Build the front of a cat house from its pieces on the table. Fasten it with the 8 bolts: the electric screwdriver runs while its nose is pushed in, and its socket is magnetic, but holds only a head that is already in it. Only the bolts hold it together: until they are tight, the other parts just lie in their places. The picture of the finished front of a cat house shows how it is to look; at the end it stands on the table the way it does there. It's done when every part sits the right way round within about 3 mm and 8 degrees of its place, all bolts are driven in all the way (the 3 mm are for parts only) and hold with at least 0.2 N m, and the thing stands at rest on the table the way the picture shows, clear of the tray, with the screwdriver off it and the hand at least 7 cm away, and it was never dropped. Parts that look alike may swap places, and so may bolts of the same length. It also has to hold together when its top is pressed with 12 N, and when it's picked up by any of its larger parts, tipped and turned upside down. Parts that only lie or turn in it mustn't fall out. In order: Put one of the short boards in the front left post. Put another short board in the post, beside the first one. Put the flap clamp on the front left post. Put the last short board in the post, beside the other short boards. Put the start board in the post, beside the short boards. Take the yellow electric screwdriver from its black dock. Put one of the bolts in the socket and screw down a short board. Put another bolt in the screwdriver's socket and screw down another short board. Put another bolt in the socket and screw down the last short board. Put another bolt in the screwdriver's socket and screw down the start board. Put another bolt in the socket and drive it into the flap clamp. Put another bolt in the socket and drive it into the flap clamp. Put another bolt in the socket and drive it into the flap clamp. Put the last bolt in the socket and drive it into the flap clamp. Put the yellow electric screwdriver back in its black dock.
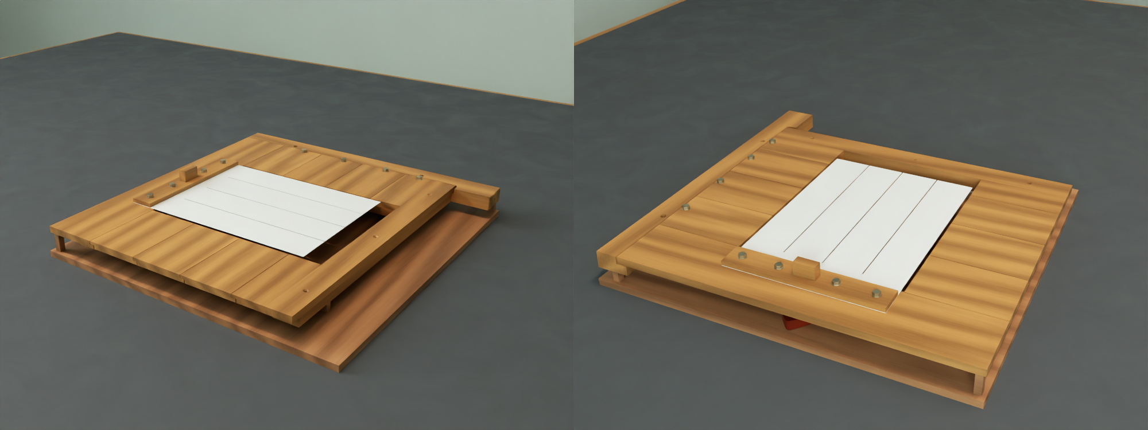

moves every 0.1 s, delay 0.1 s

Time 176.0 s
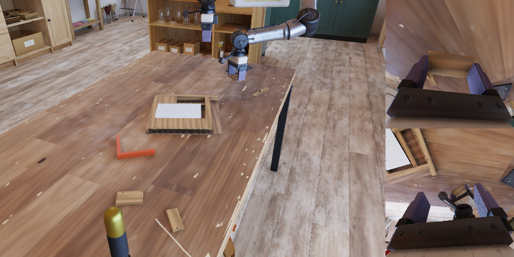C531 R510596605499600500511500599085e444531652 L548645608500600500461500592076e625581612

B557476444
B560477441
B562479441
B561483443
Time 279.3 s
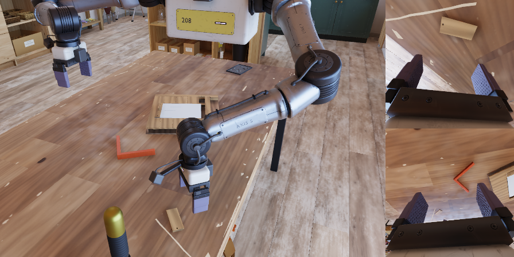C531 R408595479499600500537501593094e368554550 L501646401500600499466501594094e575571423

hold
hold
hold
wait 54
L496504500
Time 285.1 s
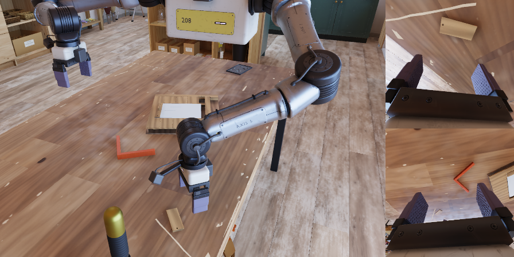C531 R408595479499600500537501593094e368554550 L501646401500600499466501594094e575571423

L491510499500501500500
L484519498500502500500
L479526497500502500500
L478528498500502500500
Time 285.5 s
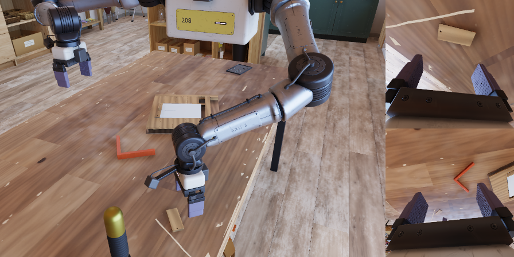C531 R408595479499600500537501593094e368554550 L496652400500600499468501595094e566575424

L481526499500502500500
L488520499
L495514500
L499508499
